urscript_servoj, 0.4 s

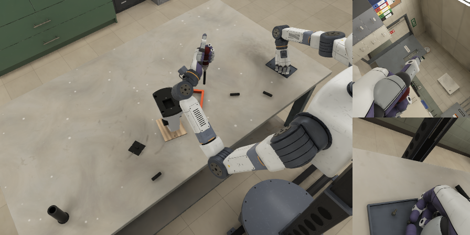R joints 61 33 -80 27 98 -102 -150, 511 -411 -3, -7 -7 -99, -81 59 2, 0, tips 18 38 105, 19 57 107, 6 43 72, -10 40 64, -21 39 58. L joints 27 13 0 101 103 -66 35, 533 84 423, -35 -92 18, -93 32 -16, 0, tips 68 -94 79, 22 -39 77, 5 -36 73, -11 -33 68, -29 -43 73. Torso joints 719. Base. Camera -72 686 1165, 49 -30 -81, -59 -80 -6
servoj([1.0674, 0.5710, -1.3891, 0.4688, 1.7026, -1.7800, -2.6248]) # right
rq_move(255) # right
set_thumb([0.018, 0.038, 0.105]) # right
set_index([0.019, 0.057, 0.107]) # right
set_middle([0.006, 0.043, 0.072]) # right
set_ring([-0.010, 0.040, 0.064]) # right
set_little([-0.021, 0.039, 0.058]) # right
servoj([0.4796, 0.2195, 0.0081, 1.7634, 1.7979, -1.1549, 0.6138]) # left
rq_move(255) # left
set_thumb([0.068, -0.094, 0.079]) # left
set_index([0.022, -0.039, 0.077]) # left
set_middle([0.005, -0.036, 0.073]) # left
set_ring([-0.011, -0.033, 0.068]) # left
set_little([-0.029, -0.043, 0.073]) # left
set_torso([0.719])
set_base([0.000, 0.000, 0.0000])

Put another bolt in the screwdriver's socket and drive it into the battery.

servoj([1.0652, 0.5649, -1.3896, 0.4596, 1.7018, -1.7783, -2.6285]) # right
set_thumb([0.018, 0.040, 0.104]) # right
set_index([0.019, 0.055, 0.106]) # right
set_middle([0.006, 0.043, 0.068]) # right
set_ring([-0.010, 0.040, 0.060]) # right
set_little([-0.021, 0.039, 0.055]) # right
servoj([0.4822, 0.2213, 0.0065, 1.7636, 1.7960, -1.1555, 0.6144]) # left
set_thumb([0.064, -0.096, 0.080]) # left
set_index([0.022, -0.039, 0.072]) # left
set_middle([0.005, -0.038, 0.067]) # left
set_ring([-0.012, -0.034, 0.064]) # left
set_little([-0.029, -0.044, 0.072]) # left
